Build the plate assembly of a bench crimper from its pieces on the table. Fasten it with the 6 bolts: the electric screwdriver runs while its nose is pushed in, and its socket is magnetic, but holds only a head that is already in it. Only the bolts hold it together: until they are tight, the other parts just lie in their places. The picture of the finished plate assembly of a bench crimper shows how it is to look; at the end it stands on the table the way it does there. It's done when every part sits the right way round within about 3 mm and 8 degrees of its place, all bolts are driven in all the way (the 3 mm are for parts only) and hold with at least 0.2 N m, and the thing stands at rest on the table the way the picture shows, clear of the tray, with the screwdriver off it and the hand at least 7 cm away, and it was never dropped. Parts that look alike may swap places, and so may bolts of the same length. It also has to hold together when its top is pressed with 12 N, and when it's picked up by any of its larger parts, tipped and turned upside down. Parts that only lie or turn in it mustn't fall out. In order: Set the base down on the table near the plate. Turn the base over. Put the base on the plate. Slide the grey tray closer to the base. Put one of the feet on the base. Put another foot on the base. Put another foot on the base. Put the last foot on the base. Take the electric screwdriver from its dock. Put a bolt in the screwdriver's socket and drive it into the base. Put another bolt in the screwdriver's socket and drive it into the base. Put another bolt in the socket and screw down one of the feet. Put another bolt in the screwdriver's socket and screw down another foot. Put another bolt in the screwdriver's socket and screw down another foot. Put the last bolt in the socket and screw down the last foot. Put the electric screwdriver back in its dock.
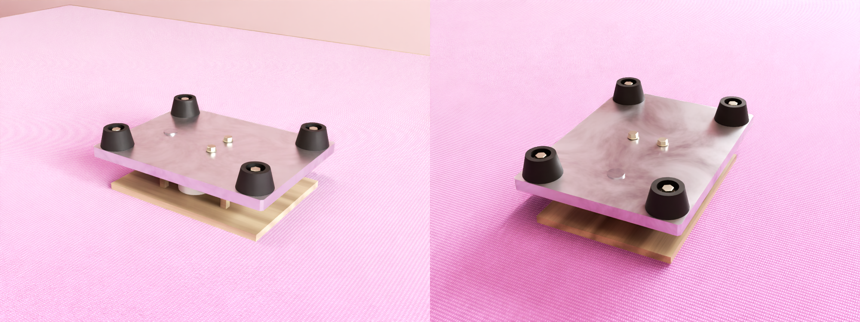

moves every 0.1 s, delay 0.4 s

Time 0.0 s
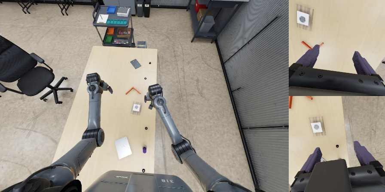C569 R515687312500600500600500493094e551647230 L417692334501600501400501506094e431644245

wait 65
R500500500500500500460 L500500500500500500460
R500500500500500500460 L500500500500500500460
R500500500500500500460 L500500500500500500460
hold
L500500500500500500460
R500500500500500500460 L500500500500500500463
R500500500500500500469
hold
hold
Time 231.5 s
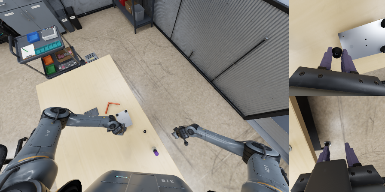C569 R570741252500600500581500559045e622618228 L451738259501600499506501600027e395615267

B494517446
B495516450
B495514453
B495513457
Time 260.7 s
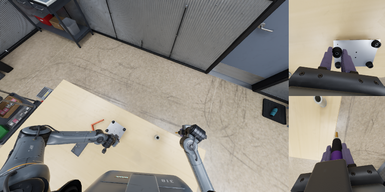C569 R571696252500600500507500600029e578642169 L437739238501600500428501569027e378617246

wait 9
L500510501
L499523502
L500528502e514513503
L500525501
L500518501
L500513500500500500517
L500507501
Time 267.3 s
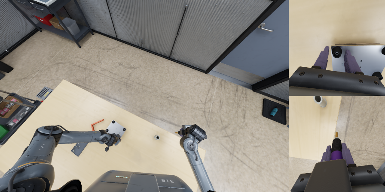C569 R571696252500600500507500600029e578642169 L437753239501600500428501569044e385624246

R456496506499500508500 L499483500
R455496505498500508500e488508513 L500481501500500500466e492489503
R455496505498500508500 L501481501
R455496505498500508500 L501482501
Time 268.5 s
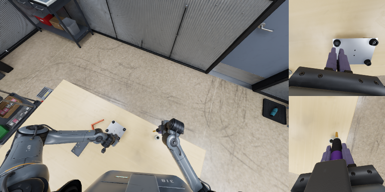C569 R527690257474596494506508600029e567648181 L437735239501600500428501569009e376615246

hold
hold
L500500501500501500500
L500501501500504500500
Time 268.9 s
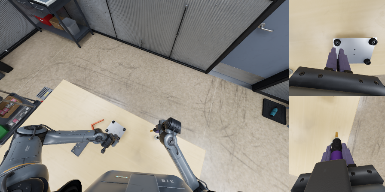C569 R523689257472596493505509599029e565648182 L437734239501600500428501569009e376614246

L500501502500506500500
L500502504500508500500
L500503505500511500500
L499503505500514500500
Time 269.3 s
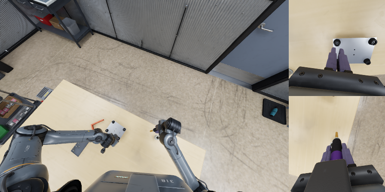C569 R523689257472596493505509599029e565648182 L437734239501600500429501570009e376614246

L499503506500516500500e501500500
L499504508500519500500
L498504508500521500500e502501502
L498504510501522500500
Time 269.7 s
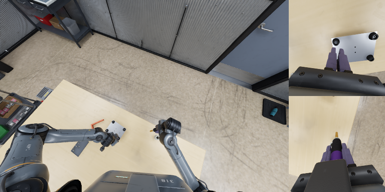C569 R523689257472596493505509599029e565648182 L437735241501600499440501580009e377614247

L498505510500524500500e502501503
L499505511500527500500
L499505511500528500500e504501504
L498505512500529500500
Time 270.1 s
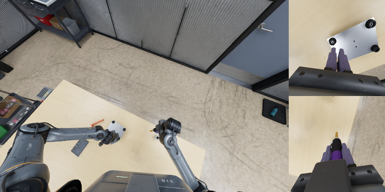C569 R523690257472596493505509599029e564648182 L436737244501600499466501594009e378615248

L498505513500531500500e504501504
L498505514500533500500
L498505513500533500500e504501505
L498504515501534500500e503502503
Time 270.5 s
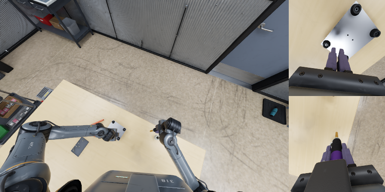C569 R523690257472596493505509599029e565648182 L436739249501600499507501600009e379615250

L497505515500534500500e504501504
L497504516500535500500e505500506
L498504516500535500500e505500506
L498504515500535501500e505501506
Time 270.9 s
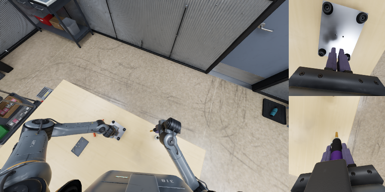C569 R523689257472596493505509599029e565648182 L435741256501600499554500584009e381615253

L498503515500535500500e505500505
L497503516500534500500e504499505
L497503515500534500500e505500506
L499502514500533500500e504500506
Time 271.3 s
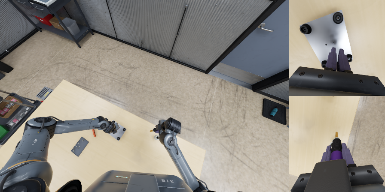C569 R523689257472596493505509599029e565648182 L434743262500600499590500544009e383615255

R501499500 L498502514500532500500e504500505
L498502514500530500500
L498501514500529500500e504499504
L499501513500528500500
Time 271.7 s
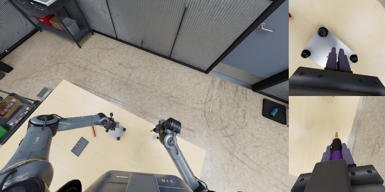C569 R523689257472596493505509599029e565648182 L433745269500600500600500493009e385615258

L498501511500526500500e503500503
L499500512500524500500
L497500510500522500500e502499503
L499500510500520500500
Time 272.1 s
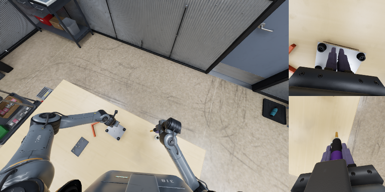C569 R523689257472596493505509599029e565648182 L433745275500600500586500449009e387615260

L499501507500518500500e502500501
L500500508500516500500
L499500506500513500500
L499500506500511500500e500500500
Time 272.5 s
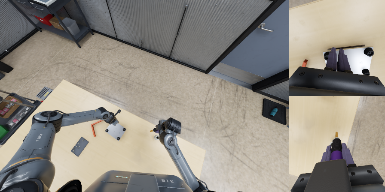C569 R523689257472596493505509599029e565648182 L432746280500600500563500422009e389615262

L499500504500508500500
L499500502500505500500
L500499502500503500500
hold
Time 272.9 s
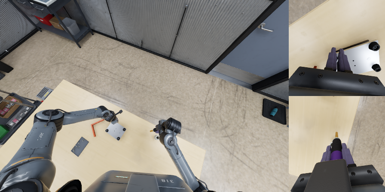C569 R523689257472596493505509599029e565648181 L432746283500600500543500410009e390615263

L500500500
hold
hold
hold
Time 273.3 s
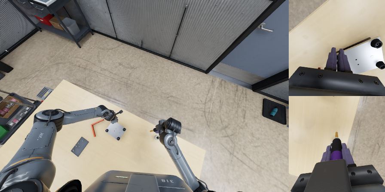C569 R523689257472596493505509599029e565648182 L431746284500600500536500407009e390615263

B501501502
B502503510
B504507520
B507511531
B509514541
B511517550
B513519557
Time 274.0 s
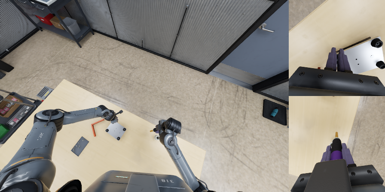C569 R524689257472596493505509599029e565648182 L432746283500600500536500407009e390615263

B514522564
B515524570
B515526574
B516526576
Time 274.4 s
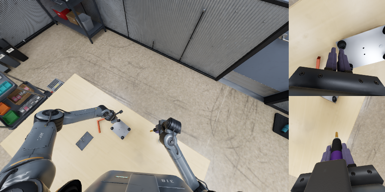C569 R523689257472596493505509599029e565648182 L431746284500600500536500407009e390615263

B516527577
B516527577
B516526575
B515524572
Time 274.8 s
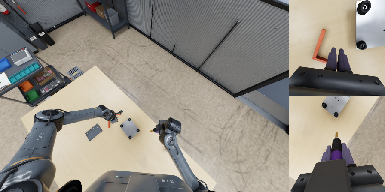C569 R523689257472596493505509599029e565648182 L431746284500600500536500407009e390615263

B514523567
B513521561
B512519554
B510515546
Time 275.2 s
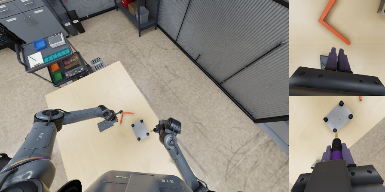C569 R523689257472596493505509599029e565648182 L431746284500600500536500407009e390615263

B508512536
B506509526
B504505516
hold
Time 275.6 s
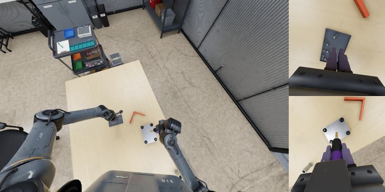C569 R523689257472596493505509599029e565648182 L431746284500600500536500407009e390615263

hold
hold
hold
hold
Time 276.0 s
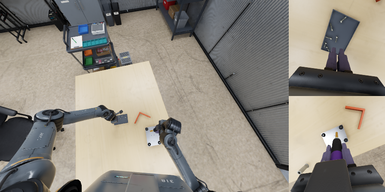C569 R523689257472596493505509599029e565648182 L431745284500600500536500407009e390615263

hold
hold
hold
hold
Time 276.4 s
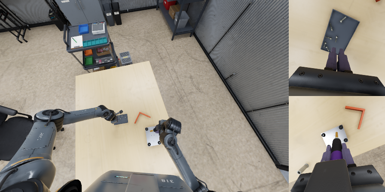C569 R523689257472596493505509599029e565648182 L431746283500600500536500407009e390615263

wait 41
L501505501500501500500
L502518505500502500500
L503529506500503500500
L503532503
L501528501
L500520501
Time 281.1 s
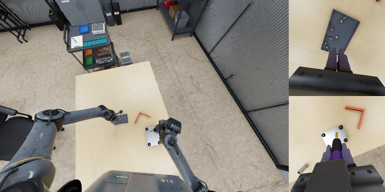C569 R523689257472596493505509599029e565648182 L431746284500600500536500407009e391615264

L500512501
L499507500
L499505499
L500503499
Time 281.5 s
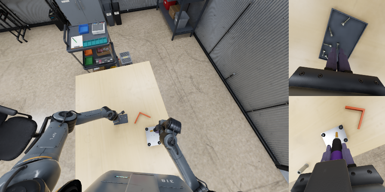C569 R523689257472596493505509599029e565648182 L432759285500600500533500406009e402624263

L501502500
L501502500500500500491
hold
hold
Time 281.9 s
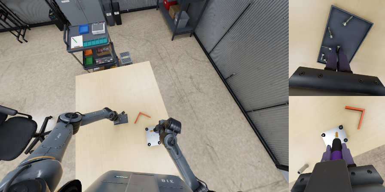C569 R523689257472596493505509599029e565648182 L432764285500600500533500406009e405626262

hold
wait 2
L501502500
hold
hold
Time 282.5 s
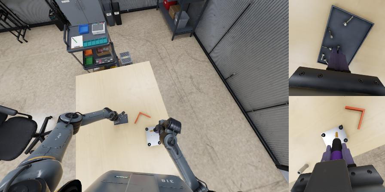C569 R523689257472596493505509599029e565648182 L432763285500600500533500406003e405626262

hold
hold
hold
R500497500 L501498500
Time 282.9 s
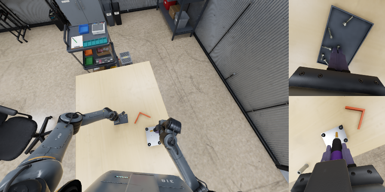C569 R523689257472596493505509599029e565648182 L432764285500600500533500406002e405627262

R499493500 L500487500
R496490499 L501473500501500499500
R488492496 L503463497501500496500
R481496494 L510460490501501493500
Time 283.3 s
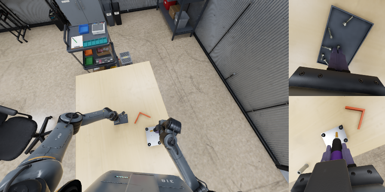C569 R523689257472596493505509599029e565648182 L432763285500600500533500406002e405627262

R478497493 L519466483502502487500
R478496493 L527475478504502482500
R478497493 L532484473505502479500
R477498493500500501500 L533491470505502478500
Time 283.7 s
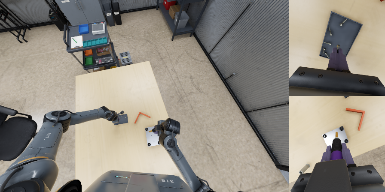C569 R520686256472596493505509599029e567648183 L434751284504600502533500406003e395619263

R477498492 L533495470505502478500
R477497492 L533496471506502477500
R477497493e501502511 L533496472507502477500
R476497493 L533496473507502478500
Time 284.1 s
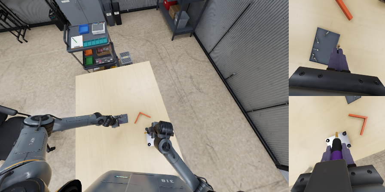C569 R510685253472596493505509599029e568649185 L446741274530595507530498405003e382613257

R476498493 L533495473507502478500
R478500493 L533494472507502478500
R484505495 L531493472507502478500
R490509497 L528493475506501480500
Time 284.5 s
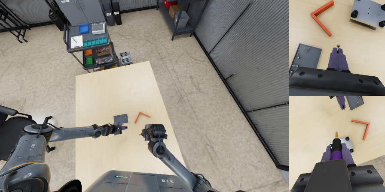C569 R499685249472596493505509599029e567650188 L460738262559579514526497403003e379617247

R496510499 L522495480505501484500
R499507500 L515496485503501489500
L507498493502500495500
R500500500
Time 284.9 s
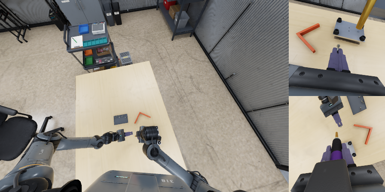C569 R491686247472596493505509599029e565650190 L474735250582554519522500403003e383626238

L500500501500500500500
hold
L500500500
hold
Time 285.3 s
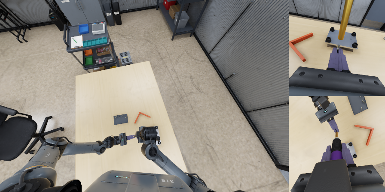C569 R490689247472596493505509599029e562650187 L480734245589542520522501402003e388633233

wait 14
R501503501
R501509502
R500511501
R499508500
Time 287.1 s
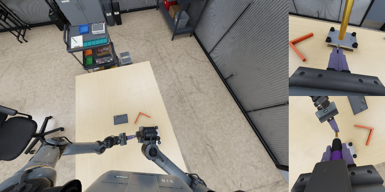C569 R490689246472596493505509599029e562650187 L480734245589542520522501402003e388633233

R499507500
R498507500
R497505500
R498505499
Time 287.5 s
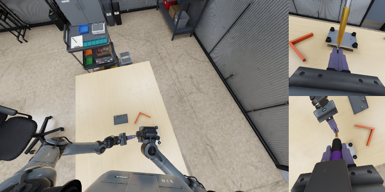C569 R490693247471596493505509599029e559649184 L480734245589542520522501402003e388633233

R498507498
R498508497
R498507498
hold
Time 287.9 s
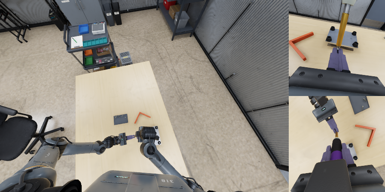C569 R489695247472596493505509599029e557649183 L479734245588543520522501402003e388633233

hold
hold
R500500499
R501498500
